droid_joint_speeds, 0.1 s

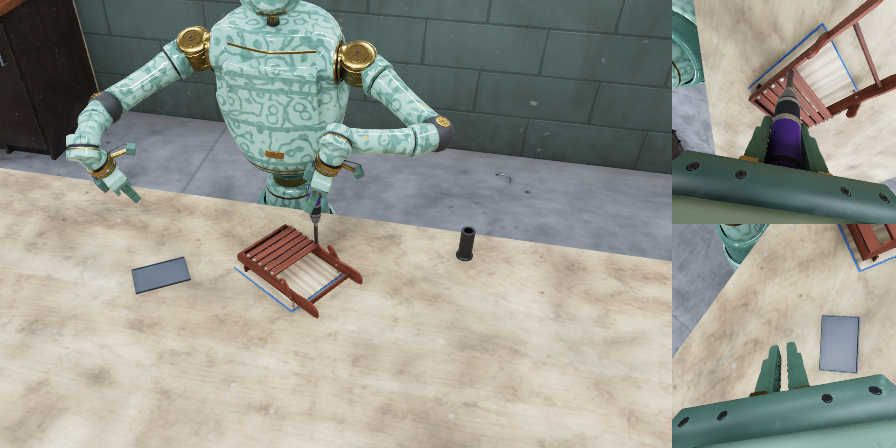R joints 68 46 -51 81 148 -145 131, 482 -292 192, -32 27 -91, 65 76 0, 9. L joints 68 55 -59 119 118 -101 6, 432 186 207, 4 -35 -94, 100 10 0, 32. Torso joints 313. Base. Camera 1659 533 1214, -74 -17 -65, -22 98 0

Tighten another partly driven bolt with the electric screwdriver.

[-0.01, 0.01, 0.00, 0.02, 0.00, 0.01, 0.00, 0.91, 0.07, 0.02, 0.00, 0.03, 0.04, -0.02, 0.13, 1.00, 0.000, 0.000, 0.000, 0.00]
